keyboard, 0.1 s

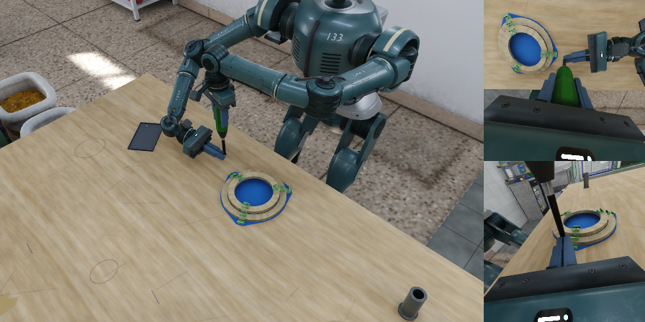R -96 934 941, 85 22 -48, -49 0 -87, 1. L -88 774 934, 0 100 0, -55 0 84, 33. Base. Camera 1759, -2 72 70, 100 3 0

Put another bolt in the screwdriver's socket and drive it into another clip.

R> x1 L> x33
